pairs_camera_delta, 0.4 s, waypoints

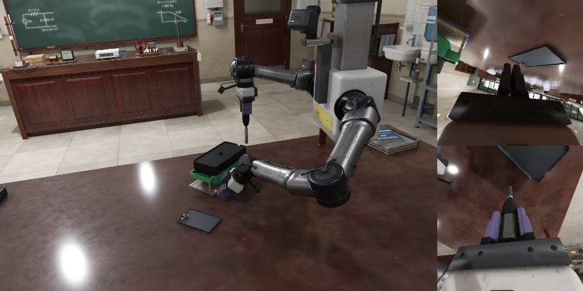R 115 -151 1403, 6 91 42, -20 -40 89, 29. L 15 188 1288, -58 66 48, -9 53 -84, 4. Base. Camera 779, -6 -91 -41

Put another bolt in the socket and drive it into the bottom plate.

R: position x=-13 y=+55 z=-135 rotation rx=-0.4 ry=+0.0 rz=+0.2 grip=-29 | L: position x=+63 y=-26 z=+20 rotation rx=+2.6 ry=+0.2 rz=+23.6 grip=+2 | base forward=+0 left=+0 turn_left=+0.0
